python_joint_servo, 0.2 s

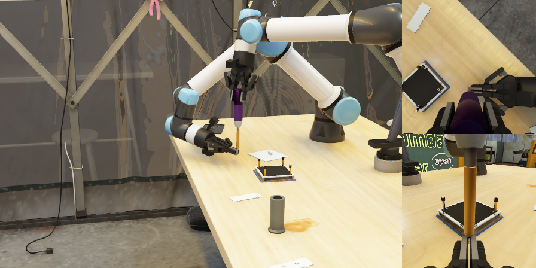R joints -1 48 80 52 47 10, 547 -136 64, -70 69 -19, 71 71 0, 1. L joints 43 31 63 94 106 88, 531 -117 273, 19 19 -96, 71 -71 0, 32. Camera 979 1712 656, -16 -95 -27, -99 17 -1
right.servo_j([-0.026, 0.843, 1.389, 0.913, 0.827, 0.175])
right.gripper.move(0.001)
left.servo_j([0.754, 0.536, 1.097, 1.641, 1.843, 1.540])
left.gripper.move(0.032)

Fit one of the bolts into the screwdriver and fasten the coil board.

right.gripper.move(0.000)
left.servo_j([0.753, 0.538, 1.091, 1.638, 1.843, 1.538])
left.gripper.move(0.000)
